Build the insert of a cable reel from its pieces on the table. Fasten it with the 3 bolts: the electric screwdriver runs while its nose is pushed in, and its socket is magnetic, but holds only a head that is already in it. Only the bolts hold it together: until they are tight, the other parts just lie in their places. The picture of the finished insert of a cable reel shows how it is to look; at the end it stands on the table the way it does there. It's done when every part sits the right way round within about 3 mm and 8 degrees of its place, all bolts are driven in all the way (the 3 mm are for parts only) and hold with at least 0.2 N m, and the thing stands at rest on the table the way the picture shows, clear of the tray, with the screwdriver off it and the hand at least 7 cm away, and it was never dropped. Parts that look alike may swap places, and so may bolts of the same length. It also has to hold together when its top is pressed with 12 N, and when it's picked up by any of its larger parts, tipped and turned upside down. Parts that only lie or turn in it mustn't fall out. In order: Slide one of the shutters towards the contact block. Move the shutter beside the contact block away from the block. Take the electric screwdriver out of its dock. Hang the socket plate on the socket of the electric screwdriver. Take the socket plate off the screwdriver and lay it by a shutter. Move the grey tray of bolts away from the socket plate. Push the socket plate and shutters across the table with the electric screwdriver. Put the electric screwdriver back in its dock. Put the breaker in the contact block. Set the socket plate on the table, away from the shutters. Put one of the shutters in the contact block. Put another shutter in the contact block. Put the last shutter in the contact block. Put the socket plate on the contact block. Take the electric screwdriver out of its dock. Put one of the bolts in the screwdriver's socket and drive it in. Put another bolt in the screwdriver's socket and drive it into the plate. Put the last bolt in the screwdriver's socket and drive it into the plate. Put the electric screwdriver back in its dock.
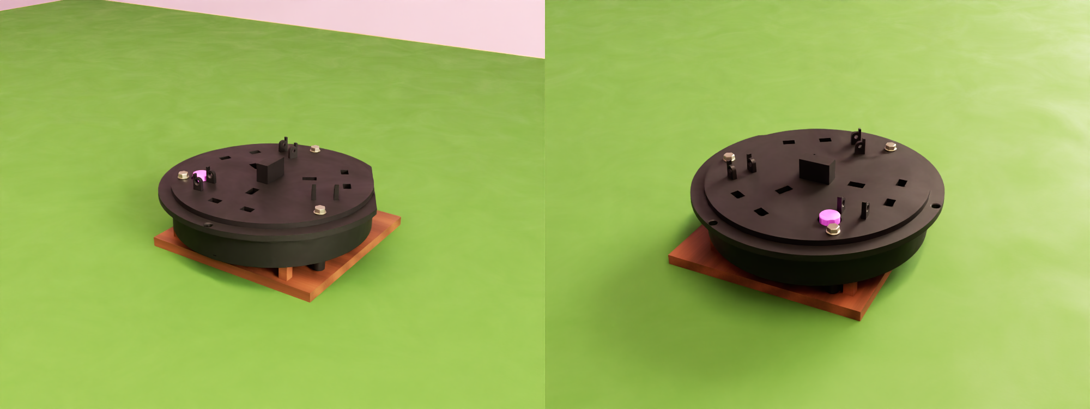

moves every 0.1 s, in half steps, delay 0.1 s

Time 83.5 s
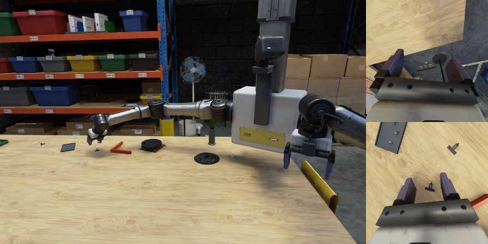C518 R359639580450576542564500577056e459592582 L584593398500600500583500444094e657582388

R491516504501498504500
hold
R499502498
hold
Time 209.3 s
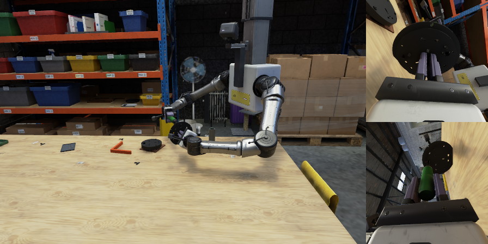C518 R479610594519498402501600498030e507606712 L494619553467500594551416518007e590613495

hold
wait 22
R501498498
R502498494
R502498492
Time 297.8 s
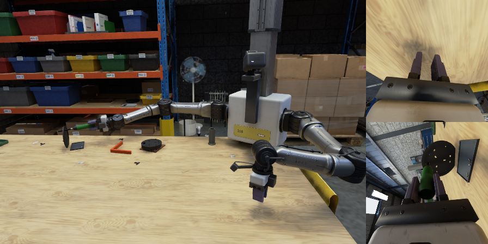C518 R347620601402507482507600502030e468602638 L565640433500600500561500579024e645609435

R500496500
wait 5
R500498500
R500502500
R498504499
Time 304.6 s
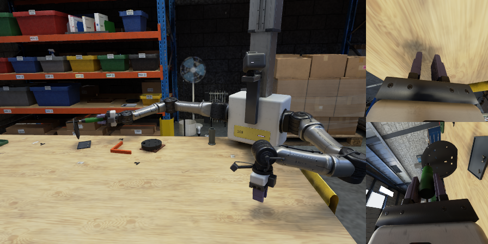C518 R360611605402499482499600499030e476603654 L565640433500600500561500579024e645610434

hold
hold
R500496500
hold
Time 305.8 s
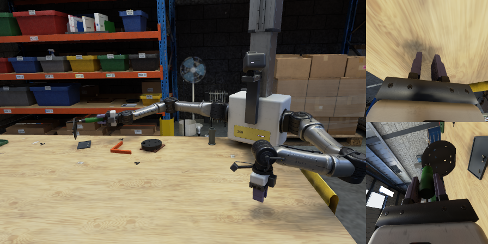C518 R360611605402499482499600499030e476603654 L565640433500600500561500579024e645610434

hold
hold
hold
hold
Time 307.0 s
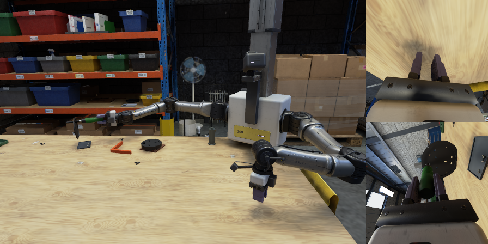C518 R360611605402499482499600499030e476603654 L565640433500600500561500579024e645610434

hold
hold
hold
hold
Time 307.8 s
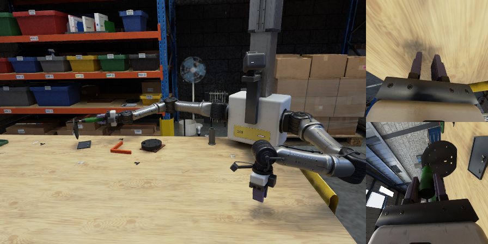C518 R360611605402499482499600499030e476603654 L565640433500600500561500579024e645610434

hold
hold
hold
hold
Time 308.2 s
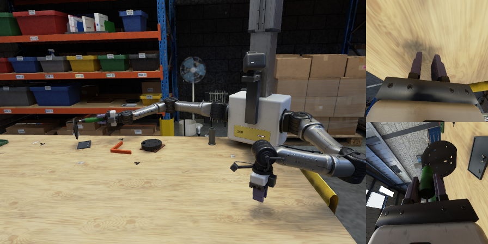C518 R360611605402499482499600499030e476603654 L565640433500600500561500579024e645610434

hold
hold
hold
hold
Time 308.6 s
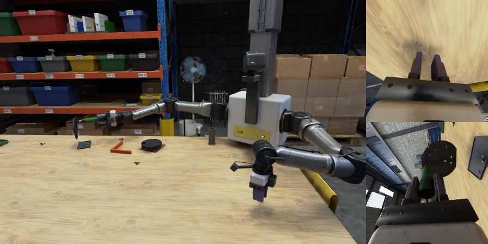C518 R360611605402499482499600499030e476603654 L565640433500600500561500579024e645610434

hold
hold
hold
hold
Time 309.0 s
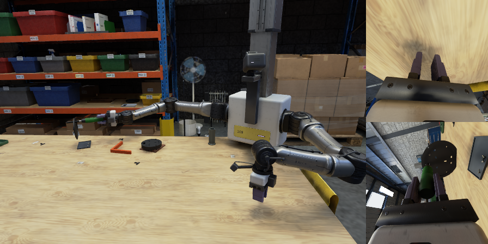C518 R360611605402499482499600499030e476603654 L565640433500600500561500579024e645610434

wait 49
R500494500
R500490500
R500486500
R500486500
R499488502
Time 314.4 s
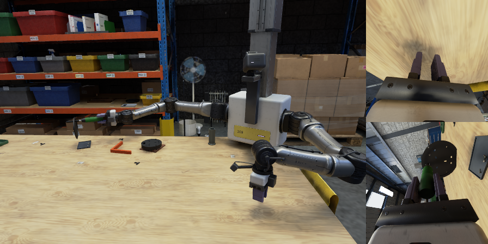C518 R361609605402499482499600499030e477602654 L565640433500600500561500579024e645610434

R499492502
hold
R498496499
hold
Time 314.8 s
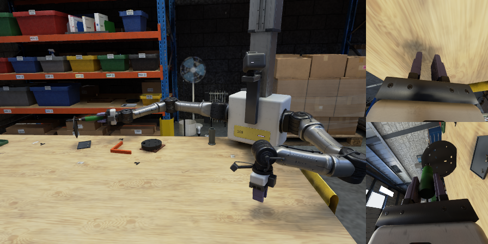C518 R361608605402499482499600499030e477602654 L565640433500600500561500579024e645610434

hold
hold
R500494500 L500498500
R500486500e500490500 L500490500
R500476500e500478500 L498478499
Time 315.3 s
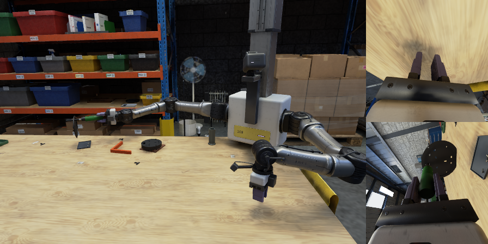C518 R361607605402499482499600499030e477602654 L566639433500600500561500579024e645609434

R500466500e500468500 L498468499e500468500
R498458499e500460500 L498462499e500460500
R498450499e500450500 L498454501e500452500
R500442500e500442500 L498444499e500444500
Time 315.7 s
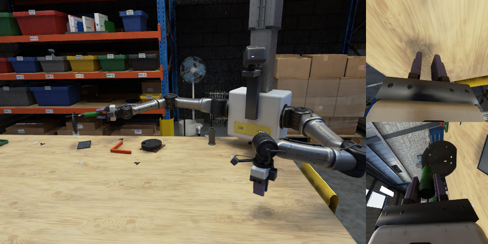C518 R360599605402498482499600499030e477593654 L565631433500600500561500579024e645601434

R500438500e500438500 L498438499e500438500
R500428500e500432500 L500432500e500432500
R498418499e500424500 L500428500e501428502
R498410499e500416500 L500426500e499424502
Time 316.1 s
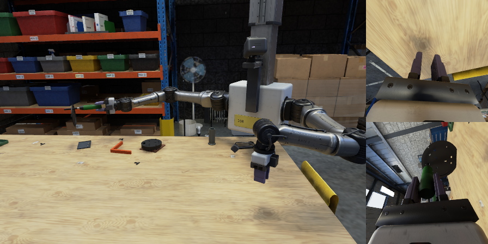C518 R361587606402499482499600499030e477581654 L565616433500600500561500579024e645586434

R499406496e499410498 L500426500e499424502
R498402493e497408497 L498426499e499426502
R499402489e497408497 L498426499e499426504
R499410489e497416497 L498430499e499430504
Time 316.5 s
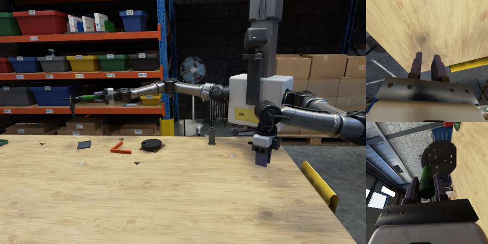C518 R361570606402499482499600499030e477563654 L565600433500600500561500579024e645570434

R497426495e496432501 L498434501e501436502
R498440499e497446503 L499444502e499442502
R499446502e497452505 L500450500e501450502
R498454499e497462505 L500458500e501458502
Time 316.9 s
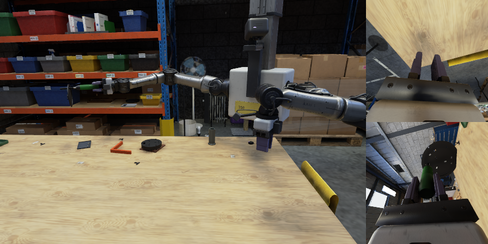C518 R361556605402499482499600499030e477550654 L565588433500600500561500579024e645558434

R498464499 L500466500
R498476499e497480505 L500478500e499478502
R500486500e497488505 L500488500
Le499492502
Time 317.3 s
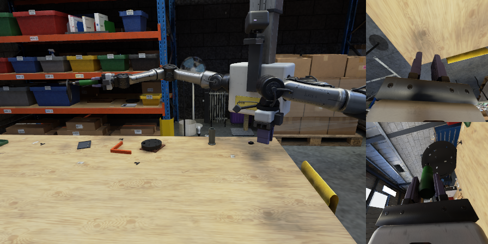C518 R361551606402499482499600499030e477544654 L565582433500600500561500579024e645552434

Re497504503
Le499506504
Re497494503
Le499508504
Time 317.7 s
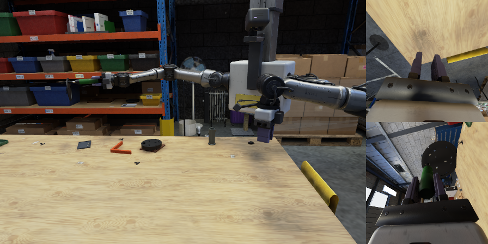C518 R361552605402499482499600499030e477546654 L565583433500600500561500579024e645552434

hold
R498504499
L500496500
Re498488499 Le502490501
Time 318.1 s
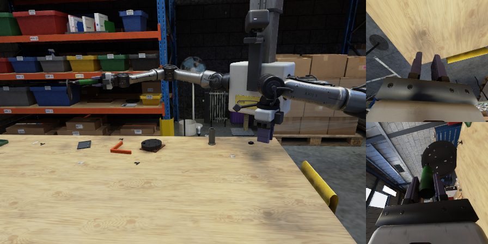C518 R361551605402499482499600499030e477546654 L565582433500600500561500579024e645552434

hold
Re498484499 Le502484501
L500502500
hold
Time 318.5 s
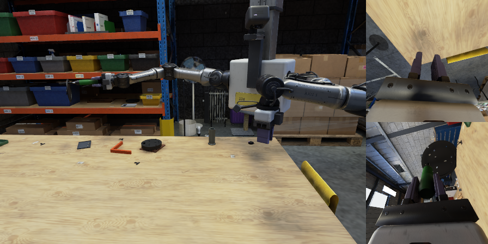C518 R361551605402498482499600499030e477543654 L565582433500600500561500579024e646550434

hold
hold
hold
hold
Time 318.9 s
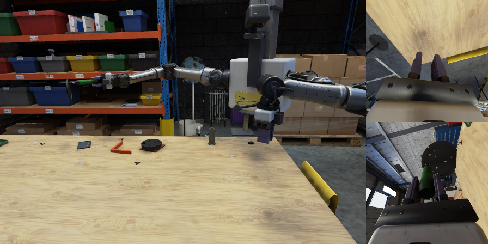C518 R361551605402499482499600499030e477543654 L565583433500600500561500579024e646550434

hold
B501501495
B503502484
R498496499 B507504470
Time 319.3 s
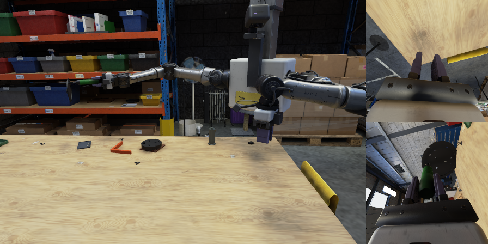C518 R361551609401499484499600499030e478543656 L563583433500600500563500578024e643550433

B510506458
B512509447
B514511438
B515512430
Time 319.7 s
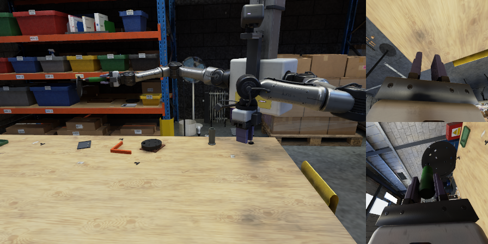C518 R369551639400499499499600499030e492543668 L542583435500600500574500568024e622550423

B516513425
B515515423
B514516424
B513516426
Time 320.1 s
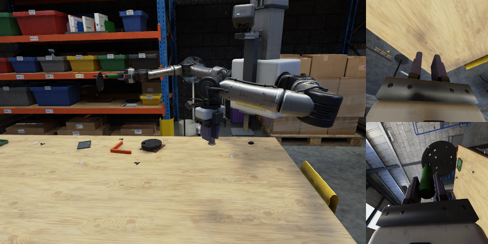C518 R391551682402499521498600500030e517543682 L513583443500600500587500549024e588550414

B511516432
B509514439
B507512448
B505510459
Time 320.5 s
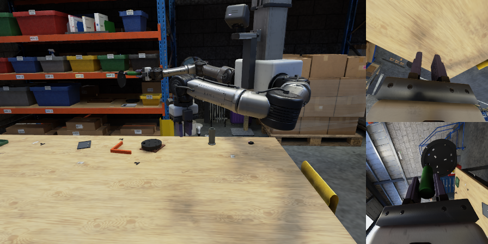C518 R416551711408499539498600500030e540543688 L493582455500600500595500533024e561550412

B503507472
B502503486
hold
R498496501499500502500
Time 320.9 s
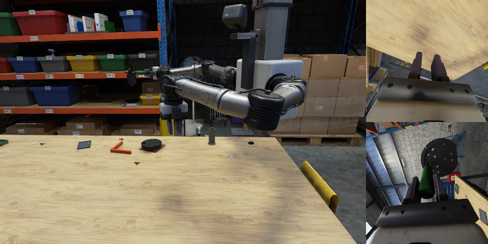C518 R425551719410499544498600500030e547543689 L488583459500600500596500528024e554550412

L499500502
hold
hold
hold
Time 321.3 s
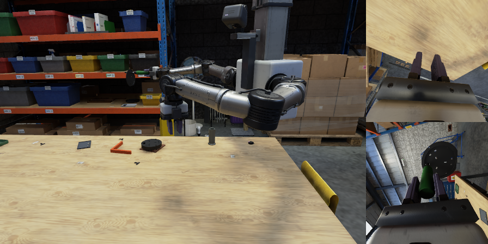C518 R425551719410499543499600499030e547543689 L488583459500600500596500528024e554550412

hold
hold
hold
hold
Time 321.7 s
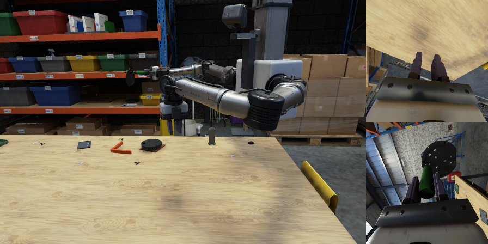C518 R425551719410499543499600499030e547543689 L488583459500600500596500528024e554550412

R500498500
hold
hold
hold
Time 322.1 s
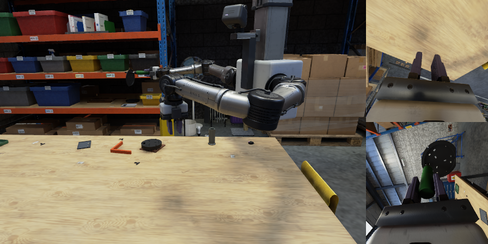C518 R425551719410499543498600499030e548542689 L488583459500600500596500528024e554550412

hold
R498498501
hold
hold
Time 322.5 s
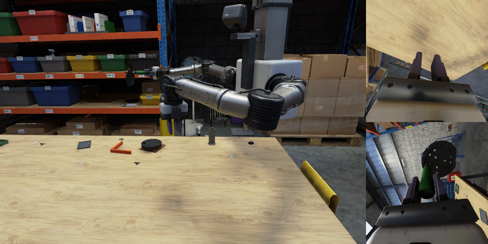C518 R425551719410499543499600499030e547543689 L488583459500600500596500528024e554550412

hold
hold
hold
hold
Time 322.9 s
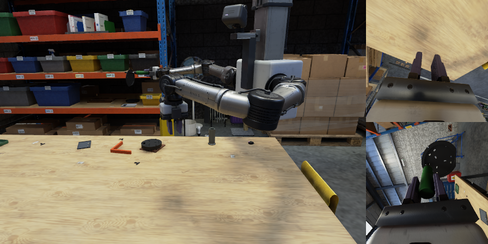C518 R425551719410499543499600499030e547543689 L488583459500600500596500528024e554550412

hold
hold
hold
hold
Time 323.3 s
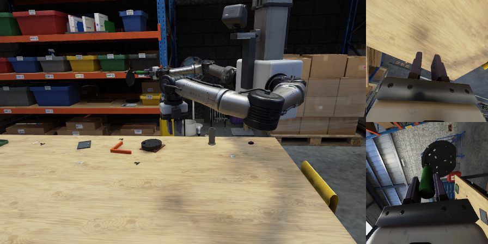C518 R425551719410499543499600499030e547543689 L488583459500600500596500528024e554550412

hold
hold
hold
hold
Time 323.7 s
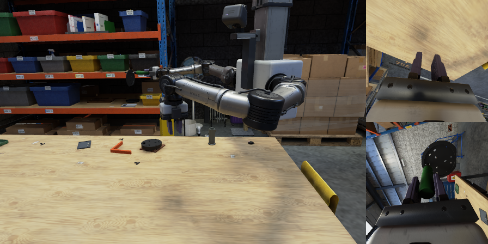C518 R425551719410499543499600499030e547543689 L488583459500600500596500528024e554550412

hold
hold
hold
hold
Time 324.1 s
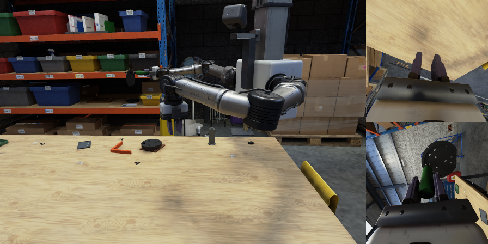C518 R425551719410499543499600499030e547543689 L488583459500600500596500528024e554550412

hold
hold
hold
hold
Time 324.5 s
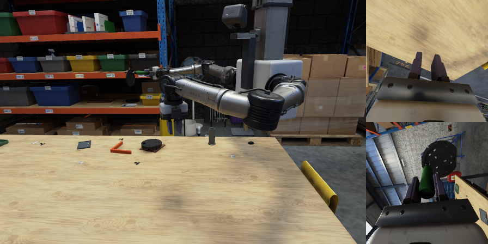C518 R425551719410499543499600499030e547543689 L488583459500600500596500528024e554550412

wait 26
R499498498 L499500502502500501500
R494498490501498502500 L499502502509496498500
R487500478501494502500 L501504502518490496500
R478504459499488502500 L501508504531484494500
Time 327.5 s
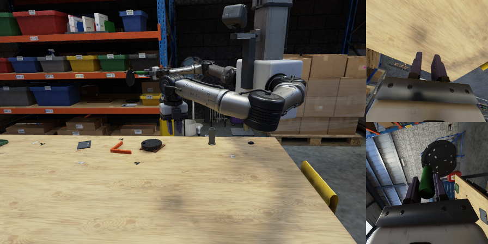C518 R424551717409498542498600500030e547544689 L488583459501600507595497531024e555551412

R470508442499484502500 L500510506544478489500
R464508426501480502500 L502514509555474488500
R459508414501478502500 L502514509564470486500
R462508409501476502500 L500514506568468487500
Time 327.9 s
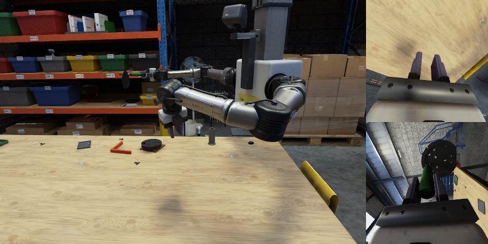C518 R417553702404499529499600500030e543555688 L489586461505589544587474542024e560560409

R465510408501476502500 L498510506568466487500
R467508406501476502500 L498510506566466485500
R468508404499476502500 L498510506566468485500
R473506406499478502500 L497508503566468487500e543552493
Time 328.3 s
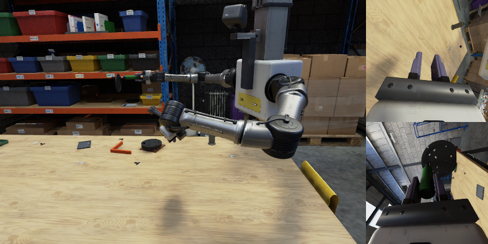C518 R410556682401498511498600500030e537563685 L489588462497558582572444542024e568571406

R478508403499476502500e474524483 L495508505566468487500
R482508406499476502500 L495508503564470486500
R484510407499476502500 L495508503559472489500
R486506405499476502500 L494504509548476492500
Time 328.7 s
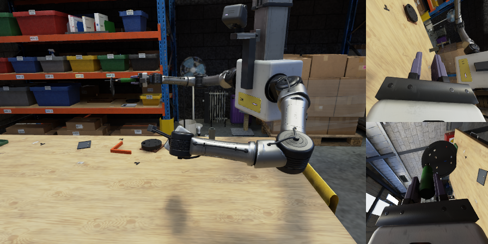C518 R406558661400498494498600499030e532567681 L488589462481516597557422525024e577583406

R489508404501476502500 L492504514535484493500
R491508402501476502500 L492502521520492495500
R494510405499476502500 L492502523509496498500
R498508406499474502500 L495500519
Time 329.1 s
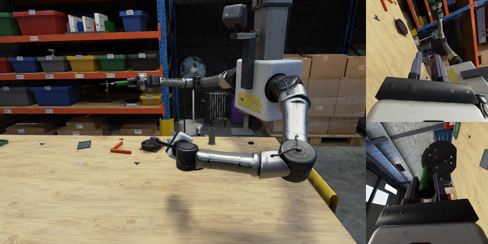C518 R404561641403498476498600500030e526569678 L486590466473500596552416515024e579589408

R503508405499474502500 L496500514502498501500
R505508404499476502500
R507510403498476499500 L499500502500500500500
R510510401500474500500
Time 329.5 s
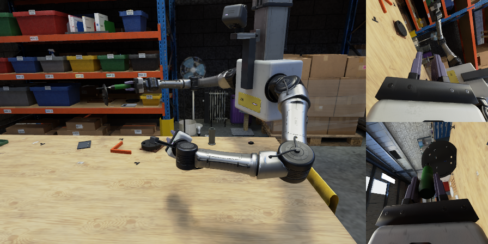C518 R406563620409499459499600499030e521569674 L486590468472500596552416515024e579590408

R513508404499474502500
R517508405499476502500
R522508409498476501500
R524510409498474501500
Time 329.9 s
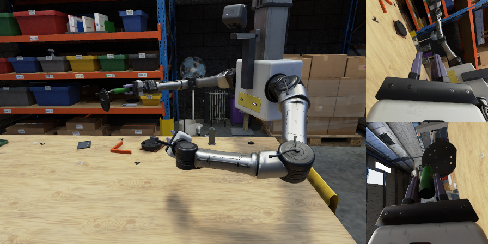C518 R409565599418499443499600499030e516568670 L486590468472500596552416515024e579590408

R526512410499474502500
R529510408499474502500
R533510409500474500500
R536510410498472499500
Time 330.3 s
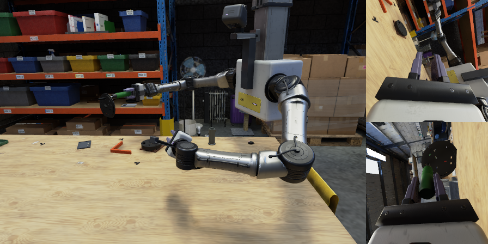C518 R416568580431499428499600500030e511567665 L486590468472500596552416515024e579590408

R538510411498472501500
R542508412499474502500
R546506413499474502500
R549506418498474499500e476490473
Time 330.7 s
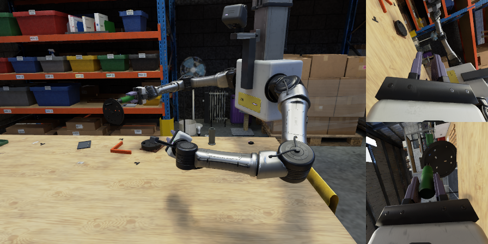C518 R425570561447499415499600500030e505566659 L486590468472500596552416515024e579590408

R555510419498472499500
R558510422498472501500
R562510423498472501500
R563510426500472500500
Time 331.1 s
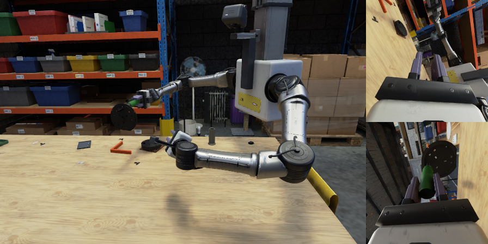C518 R437573544465499406499600499030e501564653 L486590468472500596552416515024e579590408

R564510430500472500500
R566512433498472499500
R569514436498472499500
R570514438498472499500
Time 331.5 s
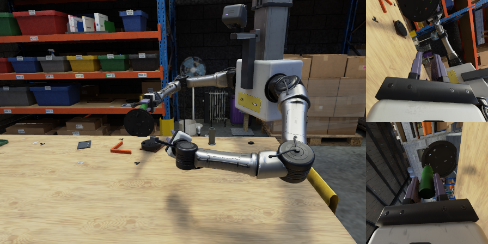C518 R451576529485500401500600500030e496563646 L486590468472500596552416515024e579590408

R572510441498470499500
R570510446498472499500
R564510453499476502500e484498467
R551510464498482499500 Le499494498
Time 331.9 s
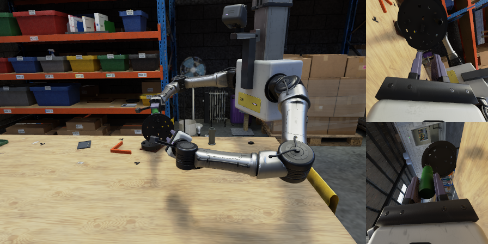C518 R466579518506500400500600500030e492563639 L486590468472500596552416515024e579590408

R538506475498486499500
R520502487498492499500
R508500494
hold
